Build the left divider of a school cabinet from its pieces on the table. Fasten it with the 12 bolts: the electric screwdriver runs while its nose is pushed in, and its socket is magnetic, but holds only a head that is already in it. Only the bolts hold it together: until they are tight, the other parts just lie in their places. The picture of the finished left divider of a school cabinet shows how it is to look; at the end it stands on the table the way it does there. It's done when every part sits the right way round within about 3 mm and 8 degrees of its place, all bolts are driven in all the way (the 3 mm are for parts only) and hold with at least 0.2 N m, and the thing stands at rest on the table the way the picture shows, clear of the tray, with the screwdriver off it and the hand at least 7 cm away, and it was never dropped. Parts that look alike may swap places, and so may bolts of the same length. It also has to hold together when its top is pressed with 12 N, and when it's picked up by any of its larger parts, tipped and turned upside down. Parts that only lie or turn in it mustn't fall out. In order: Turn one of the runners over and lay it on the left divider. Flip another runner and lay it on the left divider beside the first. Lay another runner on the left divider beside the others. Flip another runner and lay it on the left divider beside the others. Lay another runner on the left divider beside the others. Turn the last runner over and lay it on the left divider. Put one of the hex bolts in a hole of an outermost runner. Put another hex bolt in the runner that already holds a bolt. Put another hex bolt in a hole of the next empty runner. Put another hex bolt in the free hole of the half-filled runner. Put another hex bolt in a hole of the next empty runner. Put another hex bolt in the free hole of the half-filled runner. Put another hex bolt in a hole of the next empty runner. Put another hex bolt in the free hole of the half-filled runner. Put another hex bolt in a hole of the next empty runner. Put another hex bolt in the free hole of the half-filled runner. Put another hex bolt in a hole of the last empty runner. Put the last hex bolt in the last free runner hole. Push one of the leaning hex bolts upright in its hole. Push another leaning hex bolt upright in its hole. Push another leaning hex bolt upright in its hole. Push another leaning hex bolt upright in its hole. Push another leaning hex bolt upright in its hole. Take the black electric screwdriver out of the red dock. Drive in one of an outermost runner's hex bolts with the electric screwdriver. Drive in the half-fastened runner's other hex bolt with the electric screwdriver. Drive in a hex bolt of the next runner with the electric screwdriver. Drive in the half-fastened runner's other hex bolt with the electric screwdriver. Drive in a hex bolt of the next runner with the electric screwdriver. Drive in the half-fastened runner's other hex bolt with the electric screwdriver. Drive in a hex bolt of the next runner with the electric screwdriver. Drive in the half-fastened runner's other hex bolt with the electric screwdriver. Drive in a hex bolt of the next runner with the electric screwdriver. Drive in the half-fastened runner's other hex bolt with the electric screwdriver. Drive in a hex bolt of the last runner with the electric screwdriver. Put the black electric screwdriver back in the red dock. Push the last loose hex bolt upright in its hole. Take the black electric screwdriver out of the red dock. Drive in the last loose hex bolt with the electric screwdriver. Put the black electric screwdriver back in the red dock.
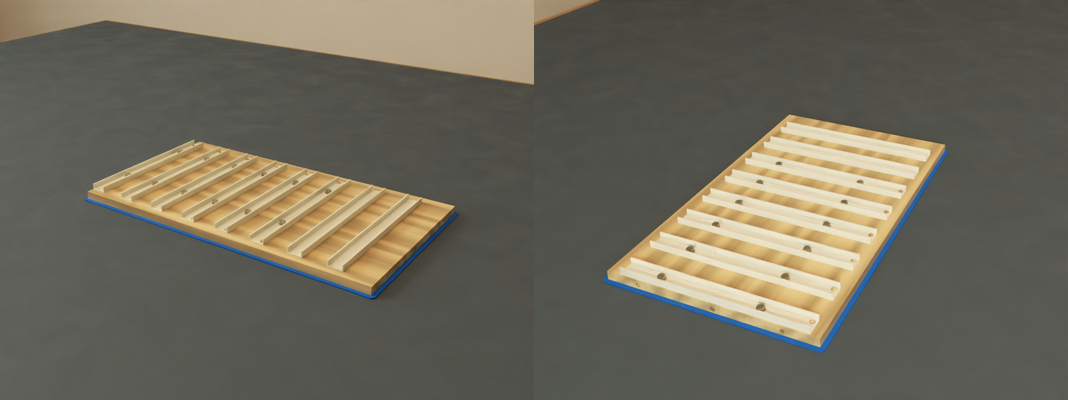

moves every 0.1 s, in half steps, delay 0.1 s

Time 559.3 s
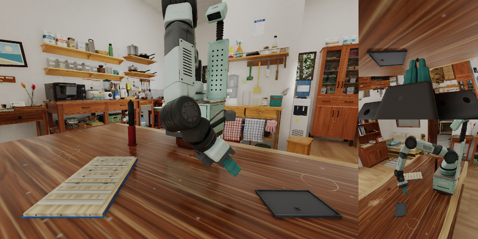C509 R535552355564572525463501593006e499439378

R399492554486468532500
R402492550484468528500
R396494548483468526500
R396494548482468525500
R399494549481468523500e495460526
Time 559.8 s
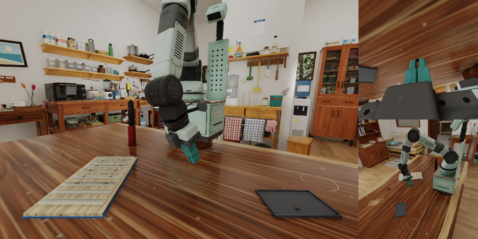C509 R508550369535590527438501579006e500425385

R396496548482468520500
R395498547484468519500
R400500544484470516500
R401500545482470513500
R401500545483468510500
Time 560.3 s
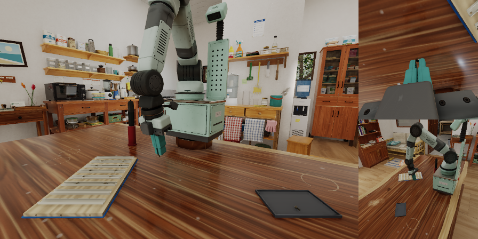C509 R478549383511598516416501555006e490415394

R403500544483468510500
R404502546485470509500
R402504547486470508500
R401510545487470505500
R404518542488470503500
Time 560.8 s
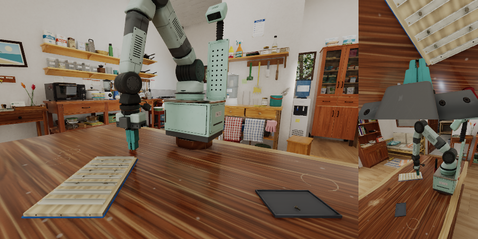C509 R451550395501600504404500528006e468413408

R405522541489470502500
R410524540492472502500
R419528537492476502500
R435528527494480501500
R453526519496486500500
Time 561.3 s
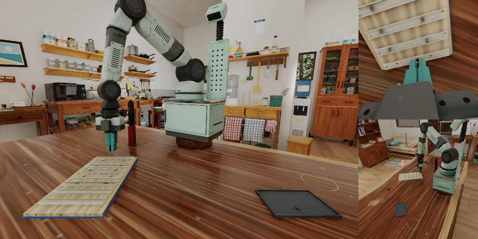C509 R430556404500600497400500506006e451419421

R472520512498492501500
R488514507
R497506502
R502504499
hold
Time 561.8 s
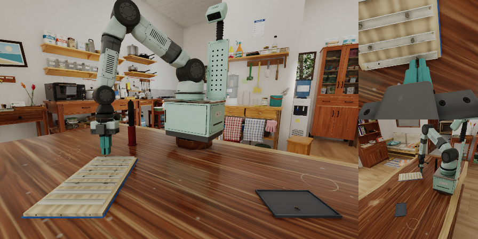C509 R425560406500600496400500500006e444424425

R500502500
R500502500
hold
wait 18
R501502502
hold
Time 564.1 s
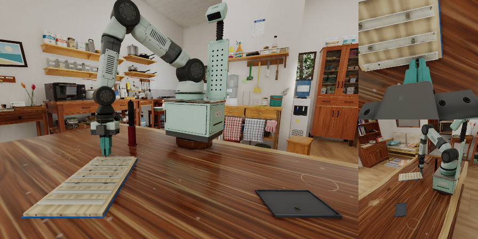C509 R425561406500600496400500500006e444424425

R500504500
hold
hold
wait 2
R500502500
hold
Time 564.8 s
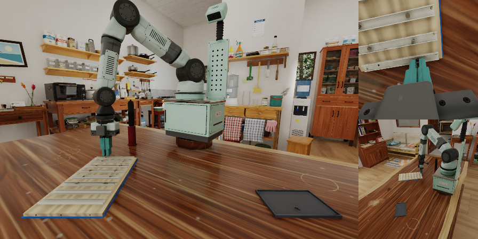C509 R425562406500600496400500500006e444425425

R498502501
hold
hold
hold
hold
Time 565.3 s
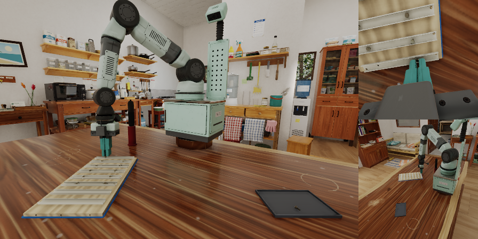C509 R425562406500600496400500500006e443425425

hold
hold
hold
hold
R502502499
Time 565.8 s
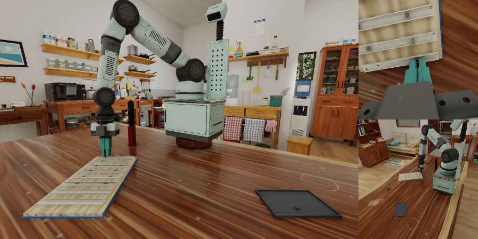C509 R425562406500600496400500500006e444425425

R502504499
R500506500
hold
R499502498
R499502498
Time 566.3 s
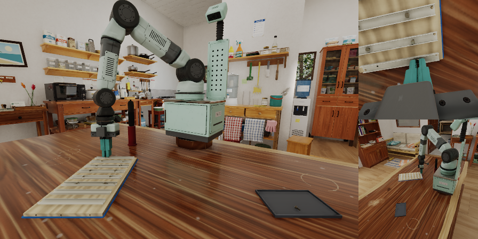C509 R425563406500600496400500500006e443426424

hold
hold
hold
hold
hold
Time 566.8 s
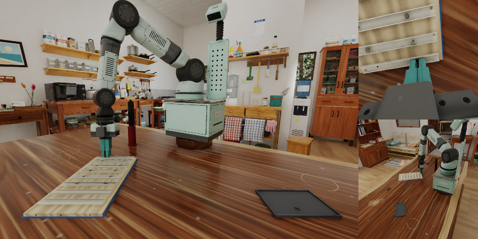C509 R425563406500600496400500500005e443426424

hold
hold
R500502500
hold
hold
